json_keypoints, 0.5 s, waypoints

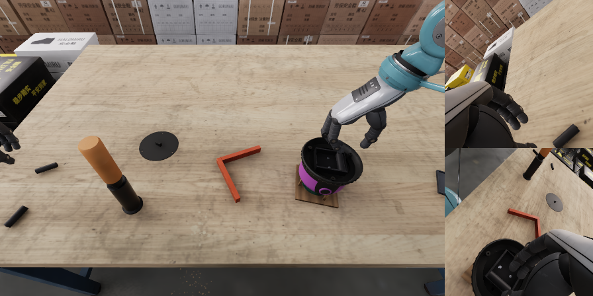R 477 -260 165, -8 -33 -94, 20 92 -34, 28, tips 15 25 124, 24 68 126, 6 69 125. L 517 510 87, 0 0 -100, -89 -45 0, 30, tips 15 -24 124, 24 -69 126, 7 -70 125. Base. Head 0 50. Camera 190 0 493, 64 0 -77, 0 -100 0
{"right": {"points": [486.8, -220.2, 277.6, 472.6, -281.8, 172.9, 482.3, -237.6, 156.5], "thumb": [14.6, 25.3, 124.2], "index": [24.2, 68.4, 125.7], "middle": [6.3, 68.5, 125.4]}, "left": {"points": [516.7, 510.2, 207.2, 494.5, 498.8, 87.2, 539.0, 521.5, 87.2], "thumb": [15.2, -24.3, 124.3], "index": [23.6, -68.8, 125.7], "middle": [6.5, -69.5, 125.2]}, "base": [0.0, 0.0, 0.000], "head": [0.001, 0.871]}

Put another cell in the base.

{"right": {"points": [486.2, -221.2, 288.0, 472.1, -283.9, 183.8, 482.6, -239.0, 166.9], "thumb": [14.8, 25.1, 124.4], "index": [24.1, 68.1, 125.6], "middle": [6.3, 68.4, 125.2]}, "left": {"points": [513.8, 510.8, 198.1, 491.5, 499.1, 78.2, 535.9, 521.1, 78.1], "index": [23.6, -69.0, 125.7], "middle": [6.1, -68.9, 125.3]}, "head": [0.000, 0.881]}
